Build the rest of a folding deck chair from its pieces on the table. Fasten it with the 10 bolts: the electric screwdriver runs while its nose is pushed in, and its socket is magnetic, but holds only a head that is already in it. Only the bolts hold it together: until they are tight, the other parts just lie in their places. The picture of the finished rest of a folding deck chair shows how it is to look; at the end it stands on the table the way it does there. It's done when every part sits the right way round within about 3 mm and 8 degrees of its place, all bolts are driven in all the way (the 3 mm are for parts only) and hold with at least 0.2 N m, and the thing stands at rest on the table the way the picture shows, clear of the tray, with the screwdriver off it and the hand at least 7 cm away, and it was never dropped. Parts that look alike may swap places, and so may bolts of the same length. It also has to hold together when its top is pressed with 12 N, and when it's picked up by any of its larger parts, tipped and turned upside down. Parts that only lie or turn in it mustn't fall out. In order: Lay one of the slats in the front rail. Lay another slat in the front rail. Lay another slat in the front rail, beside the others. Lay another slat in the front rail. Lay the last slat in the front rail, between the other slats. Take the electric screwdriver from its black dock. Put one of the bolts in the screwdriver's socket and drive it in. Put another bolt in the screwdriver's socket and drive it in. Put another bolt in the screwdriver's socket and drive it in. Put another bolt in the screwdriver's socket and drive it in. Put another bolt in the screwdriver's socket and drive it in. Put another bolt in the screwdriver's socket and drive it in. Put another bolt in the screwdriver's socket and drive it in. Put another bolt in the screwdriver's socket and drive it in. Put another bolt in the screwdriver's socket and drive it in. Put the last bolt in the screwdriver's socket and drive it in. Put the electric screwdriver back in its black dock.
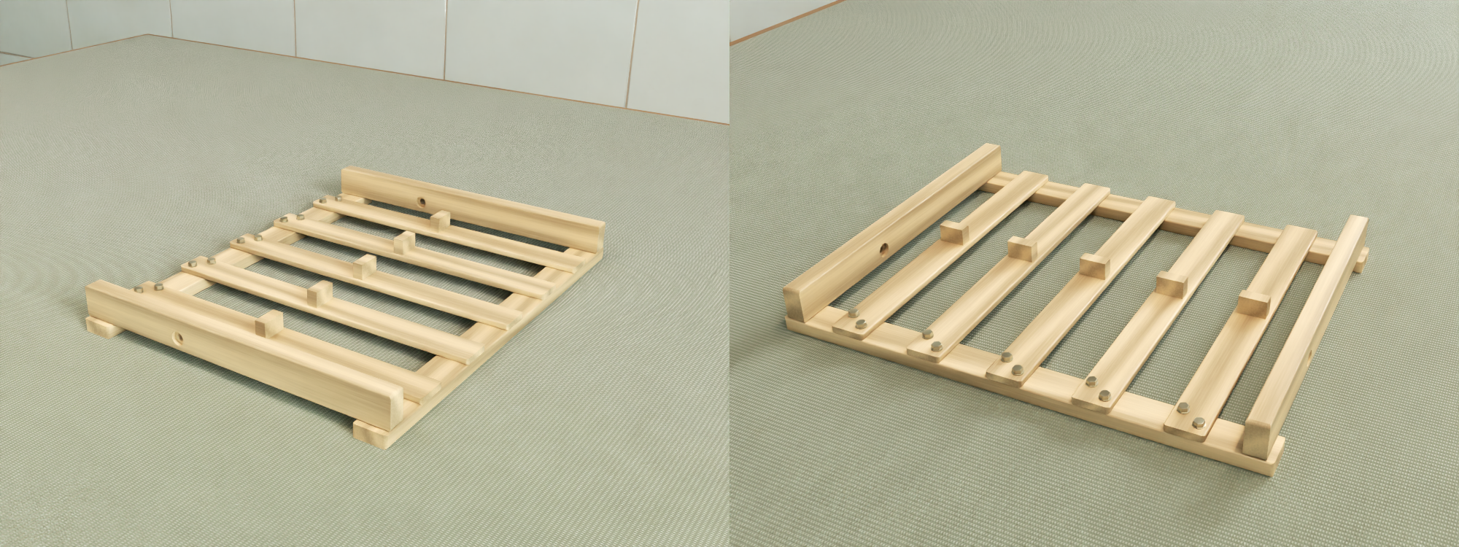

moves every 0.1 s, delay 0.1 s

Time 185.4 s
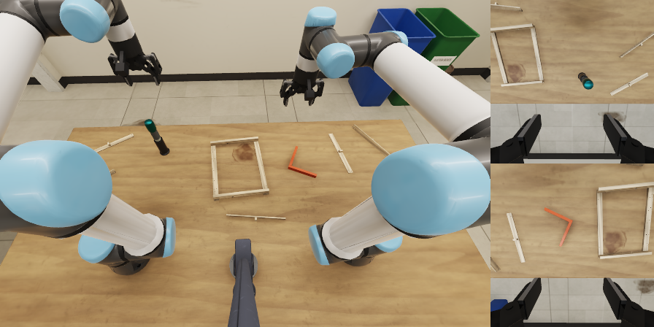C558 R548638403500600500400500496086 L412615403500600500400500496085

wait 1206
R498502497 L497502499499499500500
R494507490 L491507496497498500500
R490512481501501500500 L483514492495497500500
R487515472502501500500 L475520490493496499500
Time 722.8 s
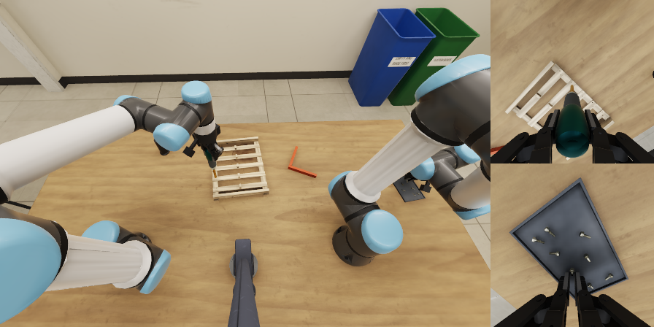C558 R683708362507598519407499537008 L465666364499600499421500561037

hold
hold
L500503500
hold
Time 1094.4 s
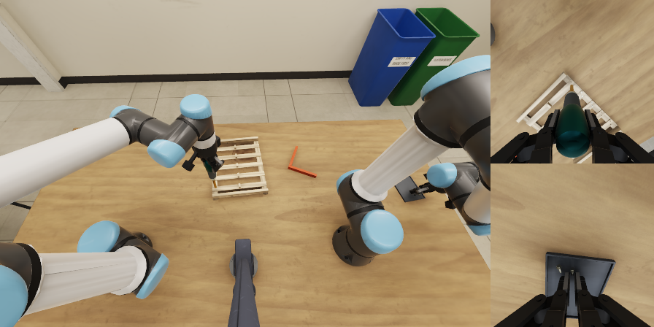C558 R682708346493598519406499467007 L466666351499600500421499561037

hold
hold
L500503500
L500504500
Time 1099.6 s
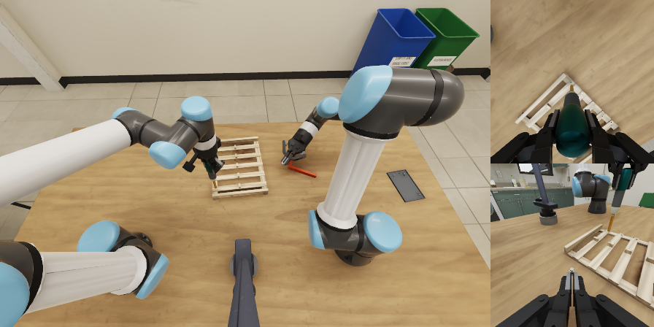C558 R541695375439539431425501567002 L466667351499600500421499561037

R499505501500502501500
hold
hold
hold
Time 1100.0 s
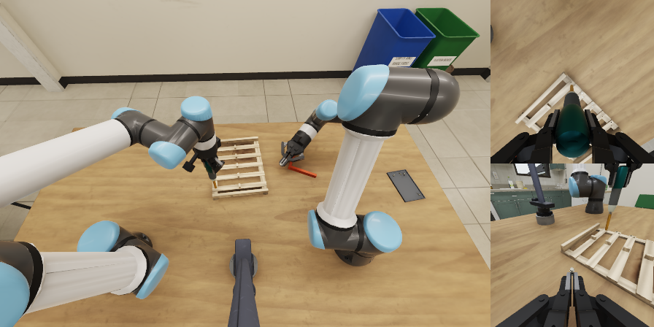C558 R540697375437539432427500568002 L466667351499600500421499561037

L500504500
hold
hold
hold
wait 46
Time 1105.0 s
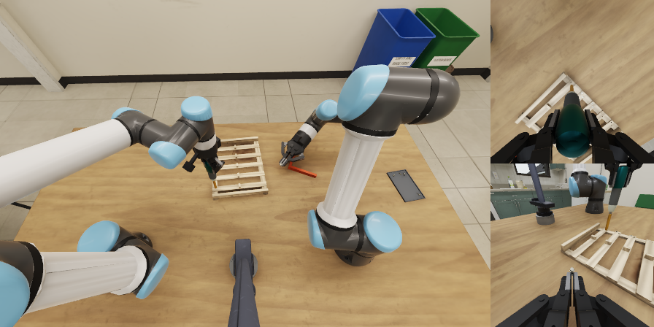C558 R540698375437539432427500568002 L466667351499600500421499561037

hold
hold
L500502500
L500499502498500500500
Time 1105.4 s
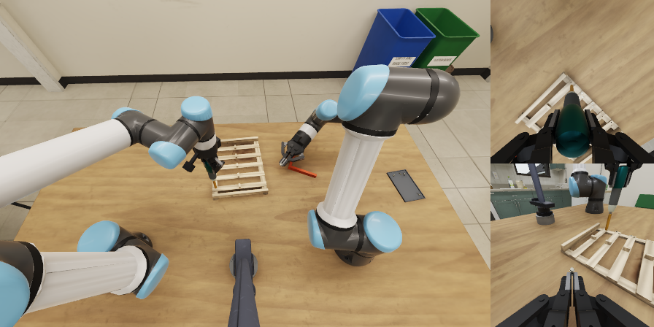C558 R540698375437539432427500568002 L466667351499600500421499561037

L500498506496500500500
L500500510493500500500
L500501513491501500500
L501501515490501500500
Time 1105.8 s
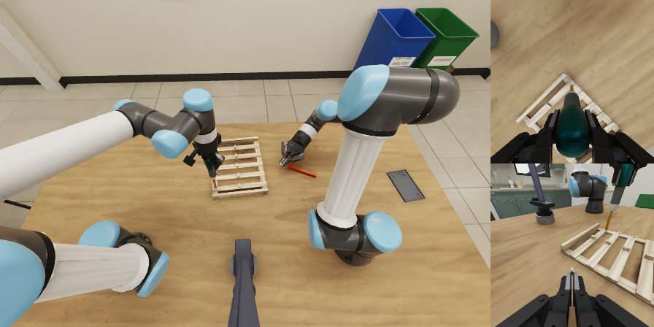C558 R540698375437539432427500568002 L467667354499600492421504561037

L502502516490500501500
L502502516490500501500
L501503516490500500500
L501503516490499500500
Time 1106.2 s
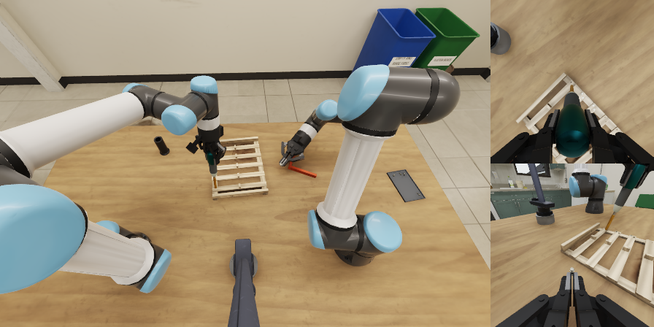C558 R540698375437539432427500568002 L467668361497597475421513560037

L501503514491499500500
L501500510494499500500
L500495506497499500500
L501488503
